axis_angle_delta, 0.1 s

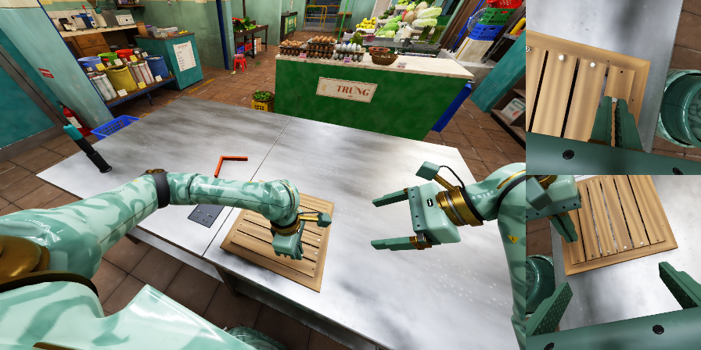R 461 -137 192, 1 59 -81, 100 -3 -1, 110. L 367 14 70, -5 -37 -93, -100 0 5, 6. Base. Head 23 46. Camera 162 31 562, 64 27 -72, 39 -92 0

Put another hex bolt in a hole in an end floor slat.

right position: 0.0 0.0 0.0
left position: -0.4 -3.0 -0.6; rotation: -1.00 0.03 0.07 7.4; gripper: 0.0
base: 0.0 0.0 0.0
head: 0.1 -0.1
